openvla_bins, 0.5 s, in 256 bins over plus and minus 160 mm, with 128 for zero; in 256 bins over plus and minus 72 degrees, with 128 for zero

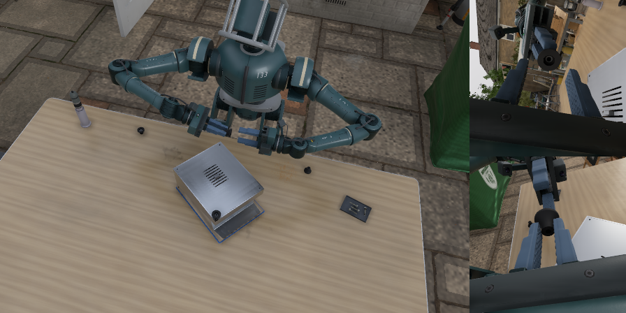R -41 -94 1325, 92 38 13, -24 78 -58, 17. L 25 -76 1320, -97 -22 9, -6 58 81, 48. Base. Camera 1332, 6 -58 -81

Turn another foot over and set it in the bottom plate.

133 129 127 128 128 128 0 108 124 131 128 128 128 112 128 128 128
